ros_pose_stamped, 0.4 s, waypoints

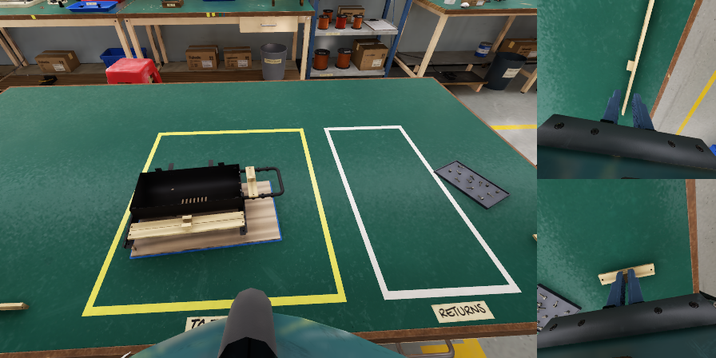R 339 -596 26, 0 1 -100, -99 13 0, 7. L 308 575 65, 0 0 -100, -100 3 0, 21. Base. Camera 110 -5 492, 70 -4 -71, -6 -100 0
right_pose: {position: {x: 0.3387, y: -0.5963, z: 0.0259}, orientation: {x: -0.659, y: 0.752, z: 0.002, w: 0.003}}
right_gripper: {position: 0.0068}
left_pose: {position: {x: 0.3083, y: 0.5753, z: 0.0651}, orientation: {x: -0.697, y: 0.717, z: 0.000, w: 0.000}}
left_gripper: {position: 0.0208}
base: {forward: 0.0000, left: 0.0000, turn_left: 0.000}

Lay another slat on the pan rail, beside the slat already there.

right_pose: {position: {x: 0.3413, y: -0.5882, z: 0.0957}, orientation: {x: -0.659, y: 0.752, z: 0.002, w: 0.003}}
right_gripper: {position: 0.0003}
left_pose: {position: {x: 0.3082, y: 0.5754, z: 0.0650}, orientation: {x: -0.697, y: 0.717, z: 0.000, w: 0.000}}
base: {forward: 0.0000, left: 0.0001, turn_left: 0.000}
